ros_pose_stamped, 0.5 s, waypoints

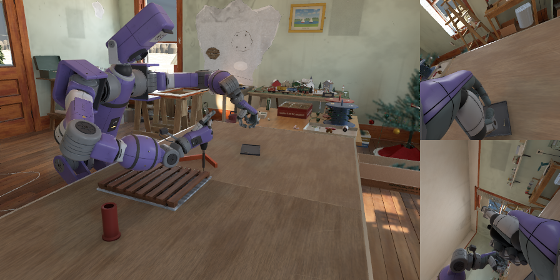R 490 23 984, -21 91 36, 97 16 16, 0, tips 67 95 80, 21 35 77, 5 29 62, -11 27 57. L 567 304 892, -5 -4 -100, -81 -58 6, 0, tips 18 -36 106, 18 -58 108, 6 -43 74, -10 -40 66. Base. Camera 970 -969 1237, -40 87 -29, 90 43 2
right_pose: {position: {x: 0.4897, y: 0.0229, z: 0.9838}, orientation: {x: -0.314, y: -0.471, z: -0.566, w: 0.600}}
right_gripper: {position: 0.0000}
right_thumb: {thumb_x: 0.0666, thumb_y: 0.0948, thumb_z: 0.0795}
right_index: {index_x: 0.0210, index_y: 0.0345, index_z: 0.0765}
right_middle: {middle_x: 0.0049, middle_y: 0.0287, middle_z: 0.0624}
right_ring: {ring_x: -0.0109, ring_y: 0.0266, ring_z: 0.0574}
left_pose: {position: {x: 0.5667, y: 0.3043, z: 0.8921}, orientation: {x: 0.888, y: -0.459, z: -0.014, w: 0.029}}
left_gripper: {position: 0.0000}
left_thumb: {thumb_x: 0.0176, thumb_y: -0.0361, thumb_z: 0.1061}
left_index: {index_x: 0.0184, index_y: -0.0578, index_z: 0.1077}
left_middle: {middle_x: 0.0065, middle_y: -0.0434, middle_z: 0.0741}
left_ring: {ring_x: -0.0098, ring_y: -0.0405, ring_z: 0.0663}
base: {forward: 0.0000, left: 0.0000, turn_left: 0.000}

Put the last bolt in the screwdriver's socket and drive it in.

right_pose: {position: {x: 0.4895, y: 0.0230, z: 0.9840}, orientation: {x: -0.315, y: -0.472, z: -0.565, w: 0.599}}
right_thumb: {thumb_x: 0.0637, thumb_y: 0.0960, thumb_z: 0.0793}
right_index: {index_x: 0.0211, index_y: 0.0343, index_z: 0.0732}
right_middle: {middle_x: 0.0048, middle_y: 0.0300, middle_z: 0.0601}
right_ring: {ring_x: -0.0112, ring_y: 0.0280, ring_z: 0.0559}
left_pose: {position: {x: 0.5566, y: 0.3137, z: 0.8600}, orientation: {x: 0.983, y: -0.182, z: -0.005, w: 0.031}}
left_gripper: {position: 0.0003}
left_thumb: {thumb_x: 0.0177, thumb_y: -0.0361, thumb_z: 0.1062}
left_index: {index_x: 0.0181, index_y: -0.0576, index_z: 0.1078}
left_middle: {middle_x: 0.0065, middle_y: -0.0434, middle_z: 0.0742}
base: {forward: -0.0002, left: 0.0000, turn_left: 0.000}
